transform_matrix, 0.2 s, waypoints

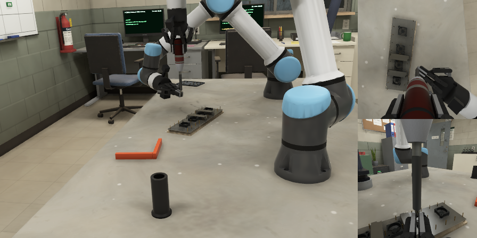R 498 -54 108, -70 70 -14, 71 71 0, 2. L 483 -39 297, 0 0 -100, 98 -18 0, 36. Camera 209 1367 463, 19 -93 -31, -98 -18 -5
right matrix: -0.095 0.708 -0.700 0.498 0.097 0.706 0.701 -0.054 0.991 -0.001 -0.136 0.108; gripper: 0.002
left matrix: 0.176 0.984 -0.003 0.483 0.984 -0.176 -0.003 -0.039 -0.003 -0.002 -1.000 0.297; gripper: 0.036

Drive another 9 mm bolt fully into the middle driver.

right matrix: -0.096 0.708 -0.700 0.498 0.097 0.706 0.701 -0.054 0.991 -0.001 -0.136 0.108; gripper: 0.001
left matrix: 0.176 0.984 -0.002 0.483 0.984 -0.176 -0.003 -0.039 -0.003 -0.001 -1.000 0.297; gripper: 0.027
